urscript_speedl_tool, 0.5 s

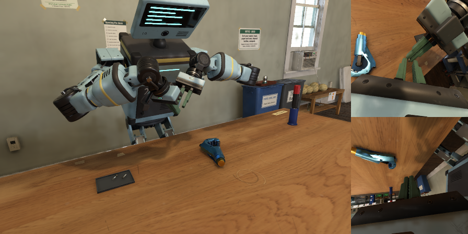R -6 201 738, 38 76 52, -80 0 59, 2. L 14 180 765, -42 71 -56, -91 -36 23, 16. Base. Camera 1143, -1 29 96, 100 5 0

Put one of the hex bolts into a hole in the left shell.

speedl(in_tool([0.000, 0.000, 0.000, 0.00, 0.00, 0.00]), a=5) # right
rq_move(254) # right
speedl(in_tool([-0.001, 0.001, 0.020, 0.00, 0.00, 0.00]), a=5) # left
rq_move(218) # left
set_base([0.000, 0.000, 0.000])
